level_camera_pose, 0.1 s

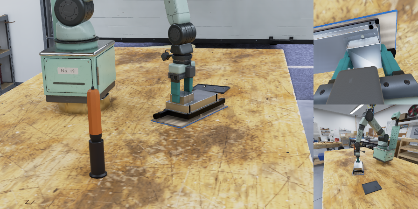R 77 490 1653, -1 100 0, -63 0 -77, 59. Camera 570, -1 30 95, 100 2 0
R519622663499600500437500423059

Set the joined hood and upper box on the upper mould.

R520622663499600501437500423050
